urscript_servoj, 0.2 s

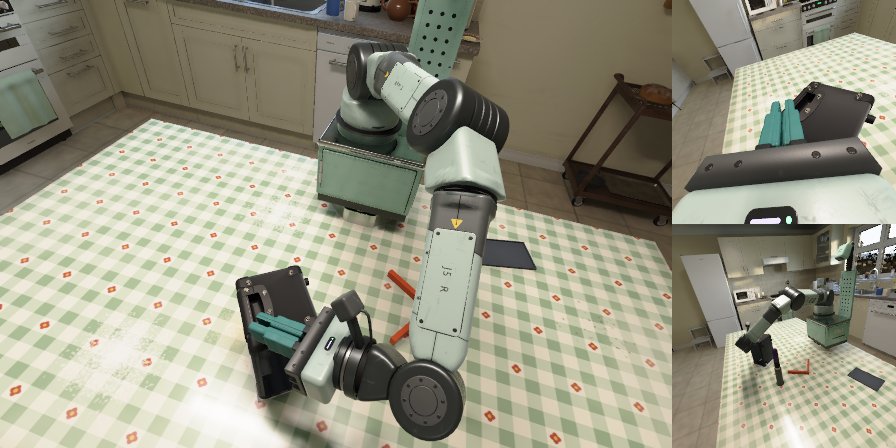R joints -29 75 -26 56 -39 92 -52, 568 -45 226, -17 -95 -27, -98 19 -2, 6. Camera 764 76 651, -70 -14 -70, -28 95 9
servoj([-0.5088, 1.3036, -0.4510, 0.9742, -0.6793, 1.6067, -0.9070])
rq_move(238)

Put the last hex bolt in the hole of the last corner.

servoj([-0.5013, 1.3141, -0.4435, 0.9570, -0.6795, 1.6194, -0.9374])
rq_move(255)
